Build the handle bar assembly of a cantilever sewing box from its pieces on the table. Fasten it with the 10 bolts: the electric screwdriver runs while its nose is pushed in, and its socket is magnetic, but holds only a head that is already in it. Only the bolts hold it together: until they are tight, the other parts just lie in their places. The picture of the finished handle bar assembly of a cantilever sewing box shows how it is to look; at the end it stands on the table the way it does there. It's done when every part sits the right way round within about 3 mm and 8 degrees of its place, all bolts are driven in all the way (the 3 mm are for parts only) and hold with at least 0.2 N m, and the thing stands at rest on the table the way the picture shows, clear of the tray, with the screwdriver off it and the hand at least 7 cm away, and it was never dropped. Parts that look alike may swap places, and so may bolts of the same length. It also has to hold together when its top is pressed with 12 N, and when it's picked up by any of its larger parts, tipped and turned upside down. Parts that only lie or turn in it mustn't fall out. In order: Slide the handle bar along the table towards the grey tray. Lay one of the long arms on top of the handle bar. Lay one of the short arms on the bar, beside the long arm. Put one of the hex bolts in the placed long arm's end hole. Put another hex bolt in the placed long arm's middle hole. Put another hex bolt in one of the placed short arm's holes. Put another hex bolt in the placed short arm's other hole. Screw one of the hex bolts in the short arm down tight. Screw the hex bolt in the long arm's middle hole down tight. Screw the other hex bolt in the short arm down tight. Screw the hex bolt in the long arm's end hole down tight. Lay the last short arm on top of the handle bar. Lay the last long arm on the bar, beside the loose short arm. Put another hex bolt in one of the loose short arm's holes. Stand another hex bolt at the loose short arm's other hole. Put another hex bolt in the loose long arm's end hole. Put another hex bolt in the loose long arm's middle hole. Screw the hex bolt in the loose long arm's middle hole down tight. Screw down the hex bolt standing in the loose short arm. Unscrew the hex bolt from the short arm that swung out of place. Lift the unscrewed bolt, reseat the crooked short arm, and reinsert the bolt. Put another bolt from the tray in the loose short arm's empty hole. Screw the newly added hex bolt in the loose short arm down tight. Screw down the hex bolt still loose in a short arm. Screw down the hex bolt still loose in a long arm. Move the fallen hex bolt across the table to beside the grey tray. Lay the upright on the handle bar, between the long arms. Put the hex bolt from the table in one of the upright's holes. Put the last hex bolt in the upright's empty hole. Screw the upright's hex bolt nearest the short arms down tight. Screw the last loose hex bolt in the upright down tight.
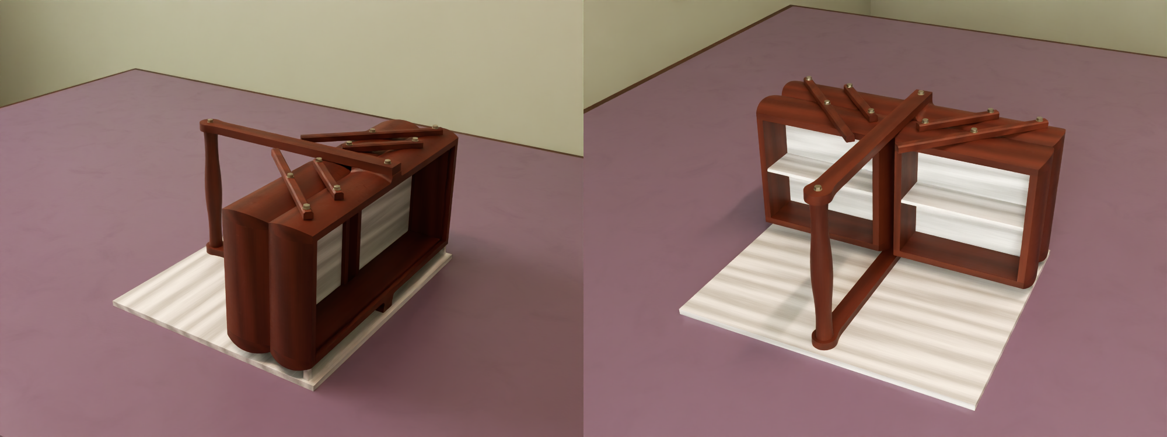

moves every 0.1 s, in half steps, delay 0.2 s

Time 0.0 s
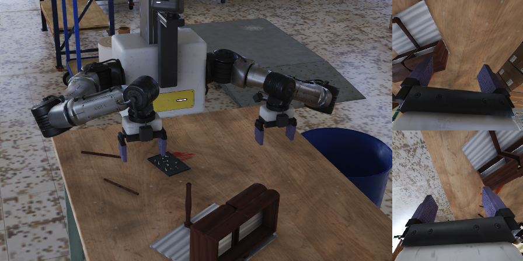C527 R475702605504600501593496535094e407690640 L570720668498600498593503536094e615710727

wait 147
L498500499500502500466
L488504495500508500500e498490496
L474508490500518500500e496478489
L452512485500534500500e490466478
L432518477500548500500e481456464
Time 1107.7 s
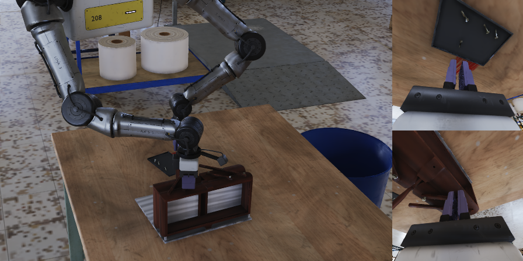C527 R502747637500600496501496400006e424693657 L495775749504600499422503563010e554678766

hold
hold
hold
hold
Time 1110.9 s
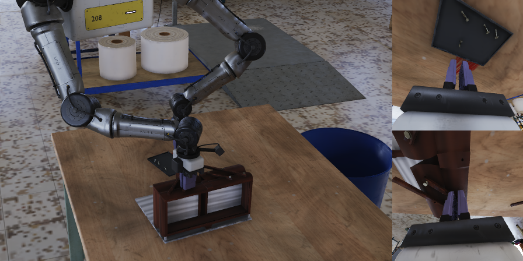C527 R503748639503600497572495431006e422693656 L495775749504600499422503563010e555678766

R494500500499432502500
R494502500500430500500
R493502502500430500500
R492502501500432500500
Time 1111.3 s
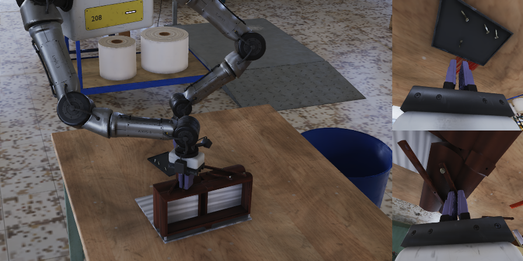C527 R503748640504600498597495476006e420690651 L495775749503600499422503563010e555678766

R492502501502432501500
R490502499502432501500e493484475
R490502499500432500500
R493502496500432500500
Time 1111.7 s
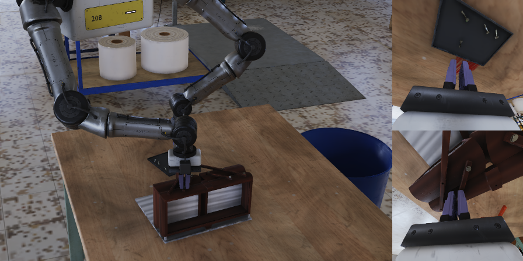C527 R502748641505600500598495521006e419688647 L495776749504600499422503563010e555678766

R494502495500430500500
R494502495500430500500
R495502493500432500500
R497502495499446502500
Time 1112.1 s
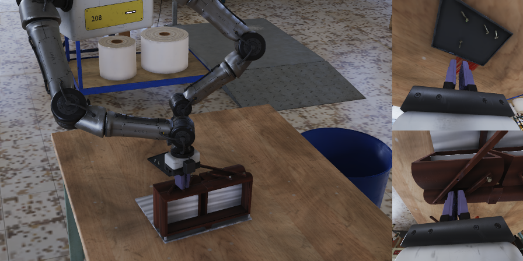C527 R500748641504600503574495567006e417685642 L495775749504600499422503563010e555678766

R500502497499472502500
hold
hold
hold
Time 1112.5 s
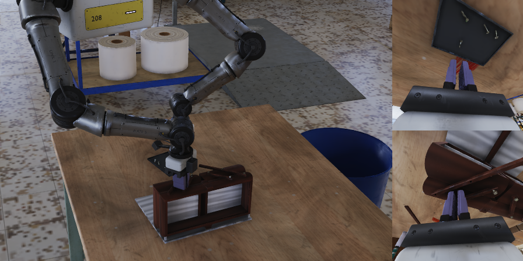C527 R499748641503600503549496587006e418683641 L495776749504600499422503563010e555678766

hold
hold
R500502500
hold
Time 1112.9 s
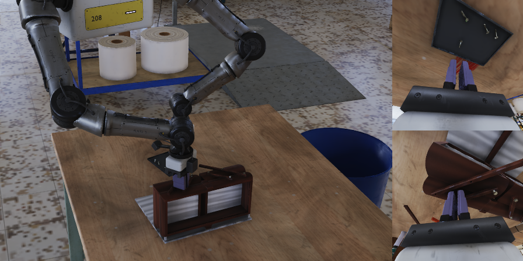C527 R499748641503600503549496587006e418683641 L495775749504600499422503563010e555678766

hold
R500500500
hold
hold
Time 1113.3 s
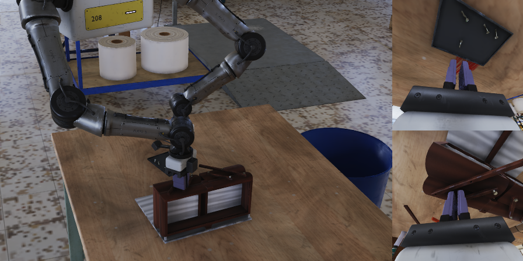C527 R499748641503600503549496587006e418683641 L495775749504600499422503563010e555678766

R500500500500500500515
R500500500500500500504
R500498497500484500500
R500498494500442500500e503480481
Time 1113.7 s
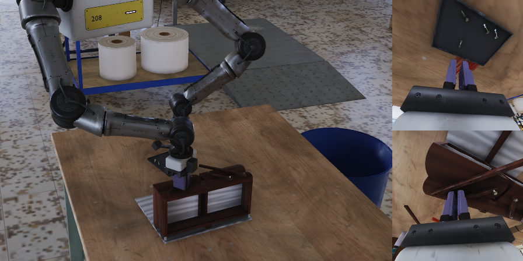C527 R499748641503600503549496587006e418683641 L495775749504600499422503563010e555678766

R498496490500408500500
R499498486500396500500
R501500490500394500500
R502500491500394500500
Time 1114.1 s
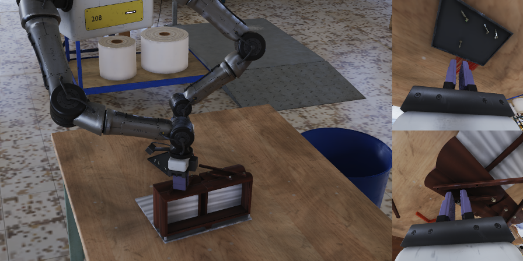C527 R498748640501600504503496600010e418678636 L495775749504600499422503563010e555678766

R505500491500394500500
R508500491500392500500e518472486
R510500495500392500500
R510498495500394500500
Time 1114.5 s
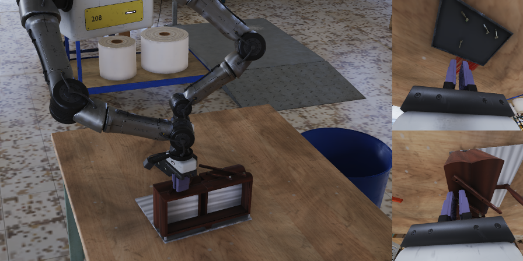C527 R498748638498600503423496564010e421673633 L495775749504600499422503563010e555678766

R510498498500394500500
R510500501500394500500
R511500499500394500500
R510500504500392500500e521478497
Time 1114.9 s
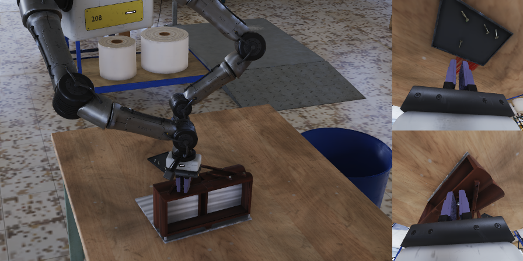C527 R499748636496600500401496490010e425669632 L495775749504600499422503563010e555678766

R510498506500394500500
R509498505500394500500
R506500508500394500500
R504500511500394500500
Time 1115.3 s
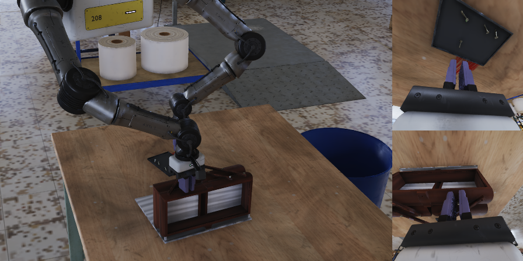C527 R501748636497600498431496428010e429665632 L495775749504600499422503563010e554678766

R502498510500410500500
R502498504500450500500
R502500501500484500490
hold
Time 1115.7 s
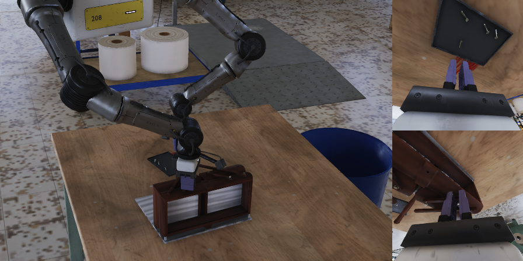C527 R502748637499600496495496400010e430663632 L495775749504600499422503563010e554678766

R500500500500502500500
R498500499
hold
hold
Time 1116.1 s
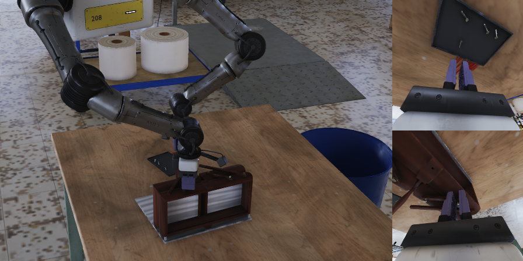C527 R502748637499600496496496400008e430663632 L495775749504600499422503563010e554678766

hold
hold
hold
hold
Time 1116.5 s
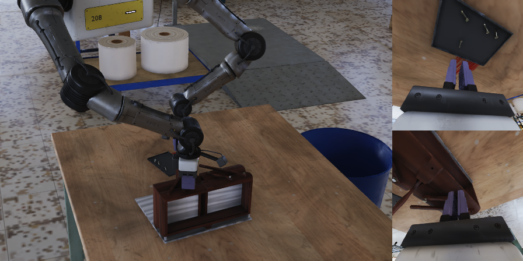C527 R502748637499600496496496400005e430663632 L495775749504600499422503563010e554678766

hold
hold
hold
R500502497
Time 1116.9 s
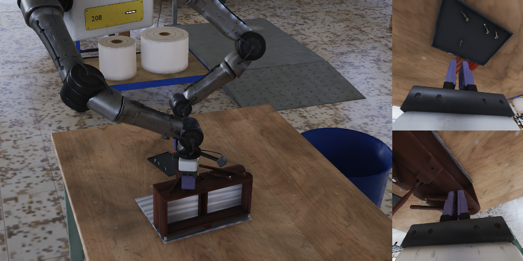C527 R502748637499600496496496400005e430663632 L495775749504600499422503563010e554678766

R500502494500526500500
R498502490500572500500e497504500
R495504488500606500500
R492504488499616502500
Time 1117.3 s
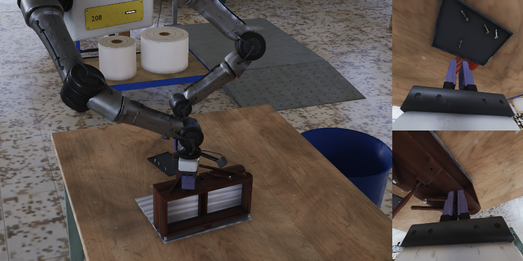C527 R502748636498600497471497404005e430664632 L495775749504600499422503563010e554678766

R489504491499616502500
R487504494499618502500
R486504495500618500500e482516500
R487504497500618500500
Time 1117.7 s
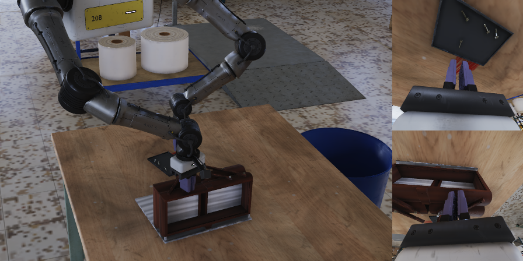C527 R500748636496600500408496460005e427668632 L495775749504600499422503563010e554678766

R487504499499618502500
R489504504499618502500
R489504506499616502500
R491504511500616500500e484522510
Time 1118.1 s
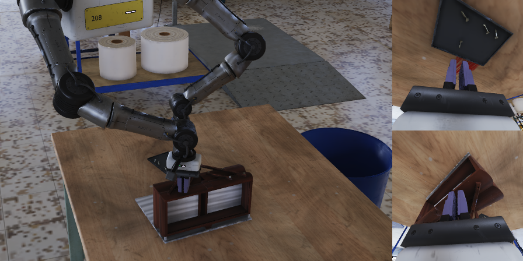C527 R498748637497600503411496545005e422672633 L495775749504600499422503563010e554678766

R492502512500618500500
R494504513500618500500
R497502513500616500500
R499502513503616500500
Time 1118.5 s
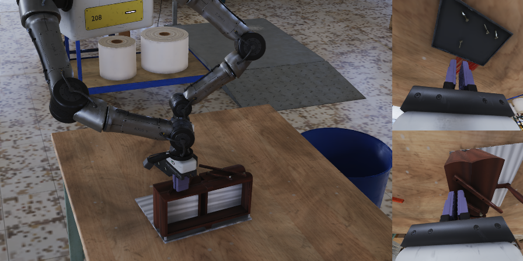C527 R498748639500600504478496598005e419677635 L495775749504600499422503563010e554678766

R504502511503618500500e497526524
R506502511500618500500
R511504509500616500500
R512504508498616499500
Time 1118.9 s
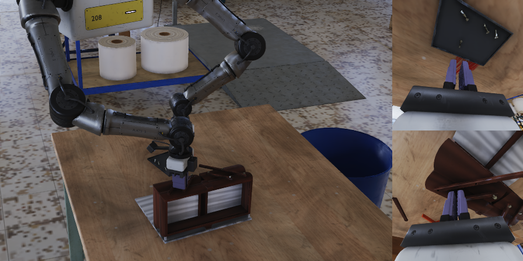C527 R499748641503600504552496585005e418683641 L495775749503600499422503563010e554678766

R514504505498616499500e508526534
R514504502500616497500
R515502498500618497500
R515502495498618499500e515518534
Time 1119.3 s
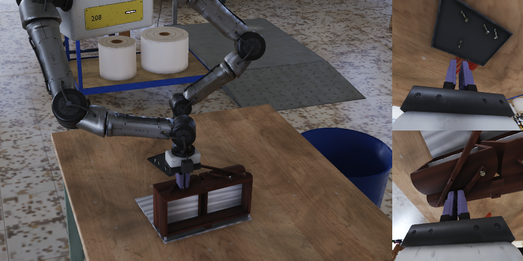C527 R501748641504600500599496515005e419689648 L494776749503600499422503563010e554678766

R514502491498616499500
R513504488498616499500
R509504489498590499500
R504504493498544499500
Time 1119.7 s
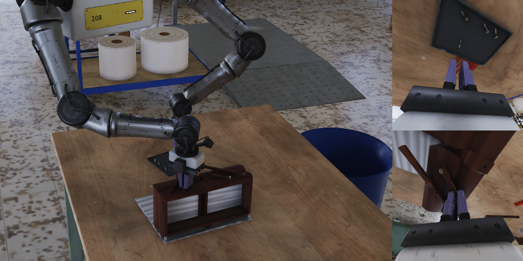C527 R503748639502600497567496426006e423692656 L495775749504600499422503563010e554678766

hold
hold
hold
hold
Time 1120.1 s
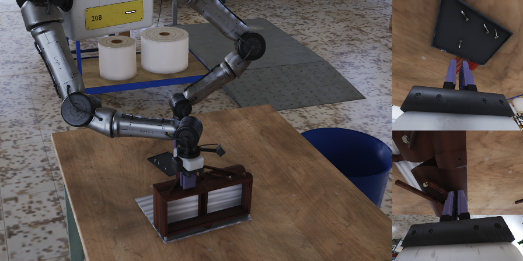C527 R503748638501600497551496414006e424693658 L495776749504600499422503563010e554678766

R501502496
hold
R501500498
R501498498
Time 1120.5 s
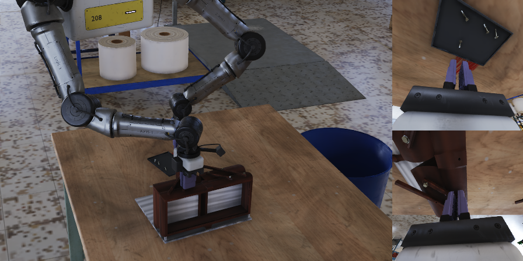C527 R503748638501600497551496414006e424693658 L495776749504600499422503563010e554678766

R501496498
hold
R502498501
hold
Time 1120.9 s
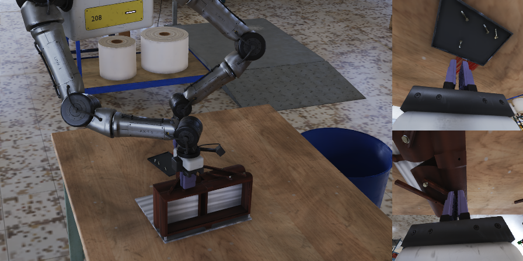C527 R503747638502600496551496414006e423693658 L495775749504600499422503563010e555678766

hold
hold
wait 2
R500498500
R500496500
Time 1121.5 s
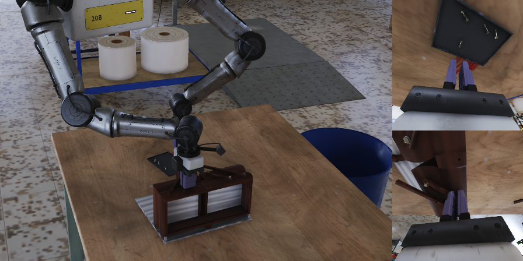C527 R503747638502600496551496414006e423693658 L495775749504600499422503563010e555678766

hold
hold
hold
hold
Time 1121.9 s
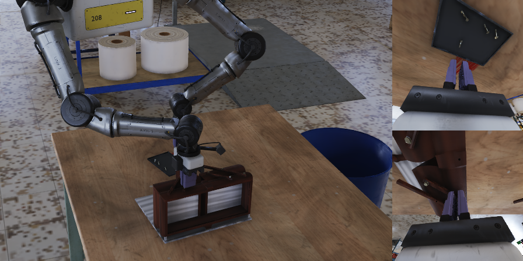C527 R503747638502600496551496414006e423693658 L495775749504600499422503563010e555678766

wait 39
R500502500
R498504499
R498506499500500500514
R500506497500500500510
hold
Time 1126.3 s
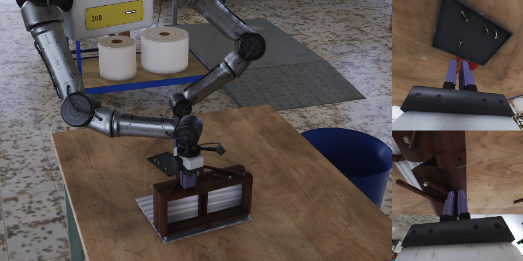C527 R503748638502600496551496414006e423693658 L495775749504600499422503563010e554678766

hold
hold
hold
hold
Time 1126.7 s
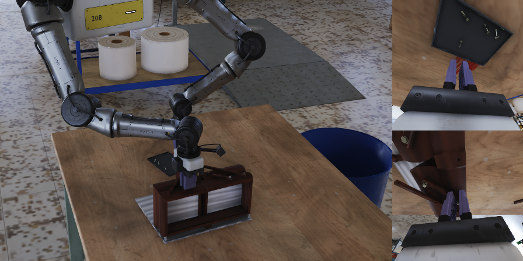C527 R503748638502600496551496414016e423693658 L495776749504600499422503563010e554678766

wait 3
R500498500
R498492499
R495486496
R491482495
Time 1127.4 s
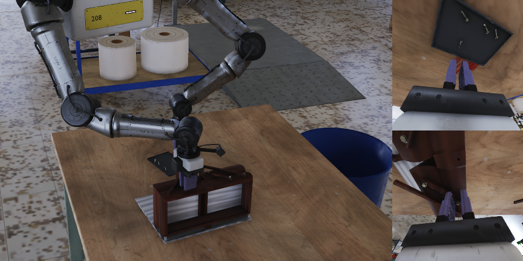C527 R503747638502600496551496414016e423693658 L495775749504600499422503563010e554678766

R487484494
R488488495e488498487
R493494496
R497496497
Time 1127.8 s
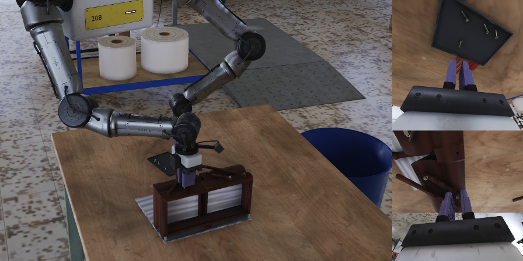C527 R501744637502600496551496414016e421693656 L495775749503600499422503563010e555678766

hold
hold
hold
hold
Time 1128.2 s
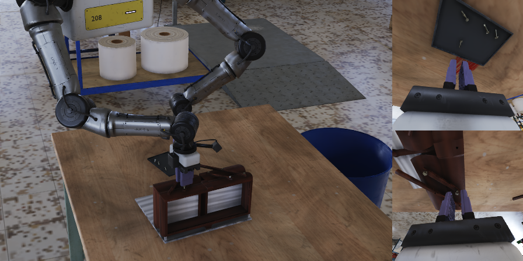C527 R500743636502600496551496414016e420693655 L495775749504600499422503563010e555678766

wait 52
R500500500500478500500
R500500500500434500500
R500500500500398500500
R500500500500386500500
R500500500500384500500e498472460
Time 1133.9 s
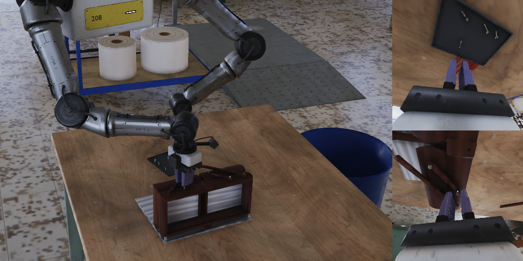C527 R501743637503600497583495444016e419691651 L495775749504600499422503563010e555678766

R500500500500384500500
R500500497500384500500
R500500500502384501500
R502500501502384501500
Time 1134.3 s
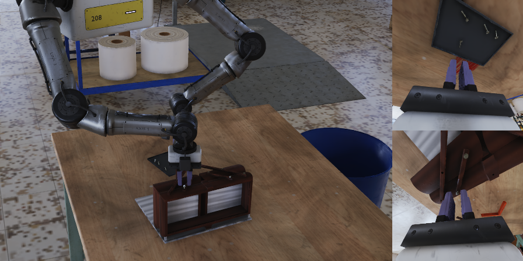C527 R502744638505600501592495538016e419685644 L495775749504600499422503563010e555678766

R500500500500384500500e504470471
R498500499500406500500
R498498499500452500500
R502500501
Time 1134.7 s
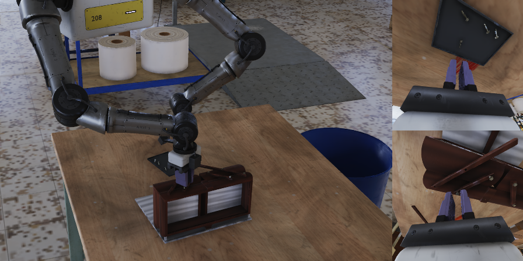C527 R502744639503600503542496591016e420680639 L495775749503600499422503563010e554678766

hold
hold
hold
hold
hold
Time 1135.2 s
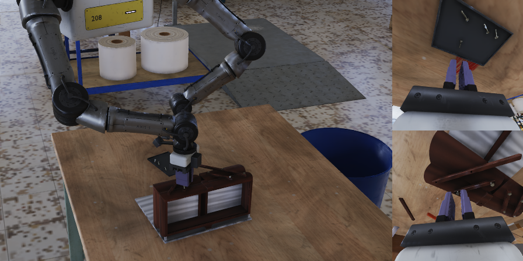C527 R502744639503600503541496591016e420679638 L495775749504600499422503563010e554678766

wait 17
R500500500500482500500
R500500500500436500500
R500498500500400500500
R500498500500386500500
R500500500500384500500
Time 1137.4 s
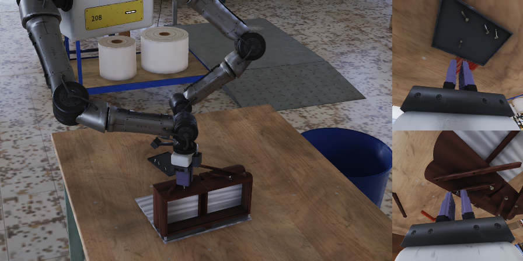C527 R501744640501600504500496600016e421677636 L495775749504600499422503563010e554678766

R500500500500384500500e512470481
R500500500500384500500
R500498497500384500500
R498500499500384500500
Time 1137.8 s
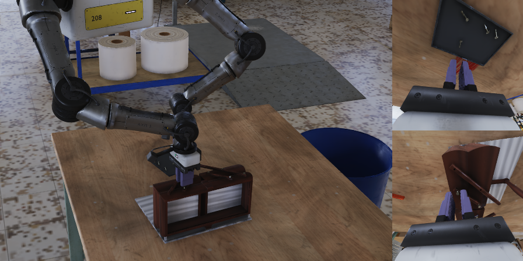C527 R500744640498600503431496572016e422671633 L495775749504600499422503563010e554678766

R500500500500384500500
R502498501500402500500
R502498501500448500500
R500500500500484500500
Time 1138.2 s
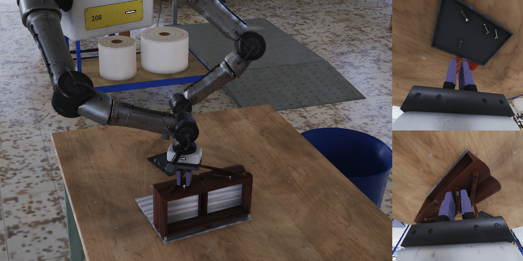C527 R499744639496600501400496495016e424667631 L495775749504600499422503563010e554678766

hold
hold
hold
hold
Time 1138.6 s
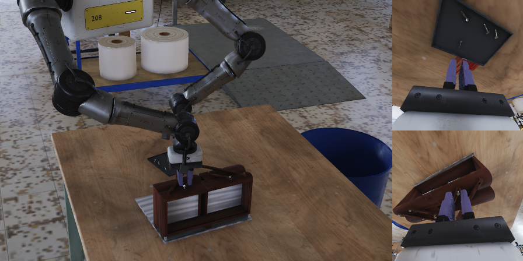C527 R499743639496600500402497481016e424667630 L495775749504600499422503563010e554678766

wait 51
R500500500500502500497
R500500500500510500500
R499500502500522500507
R499502502500536500500
R500504500500548500500e500504503
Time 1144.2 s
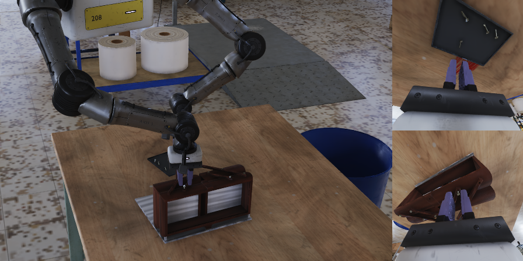C527 R499743639496600500401497487015e424667631 L495775749504600499422503563010e554678766

R501504498500556500500
R501502498500560500500
R500502500500560500500
R500502500500560500500
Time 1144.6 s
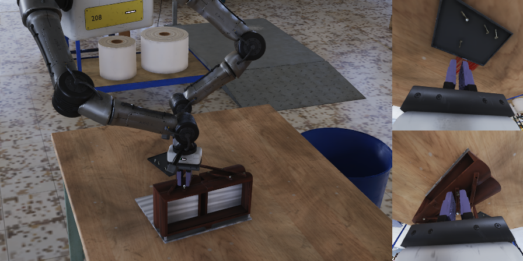C527 R499744640497600502403496524013e423669632 L495775749504600499422503563010e554678766

R500502500500562500500
R500504500500560500500
R500504500500550500500
R500504500500534500500
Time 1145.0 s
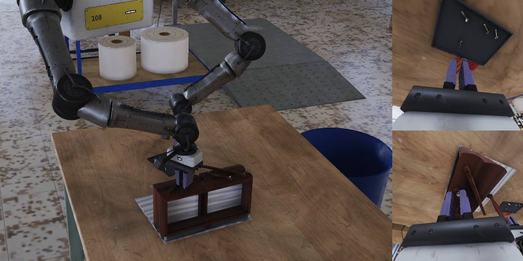C527 R500745640498600503424496565013e422672634 L495775749504600499422503563010e554678766

R500504500500518500500
R500504500500508500500
R500504500
R500506500
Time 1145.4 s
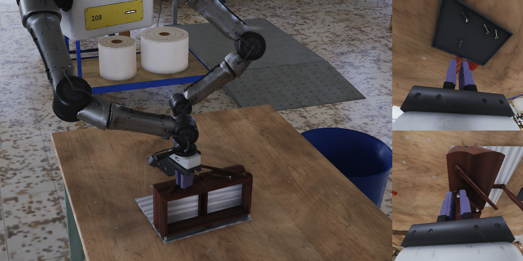C527 R500745640499600504440496580013e422674635 L495775749504600499422503563010e554678766

R500506500
hold
R500502500
hold
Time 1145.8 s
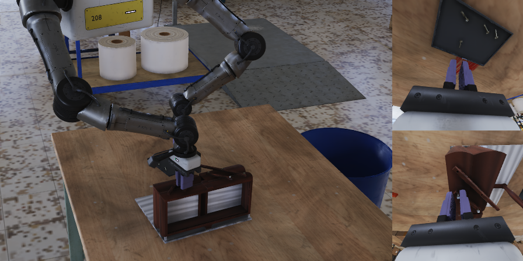C527 R500747640499600504440496580013e422674635 L495775749504600499422503563010e554678766

hold
hold
hold
hold
R500500500500500500487
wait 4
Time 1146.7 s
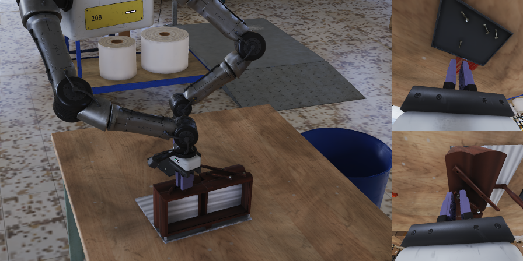C527 R500747640499600504440496580006e422674635 L495775749504600499422503563010e554678766

hold
hold
hold
hold
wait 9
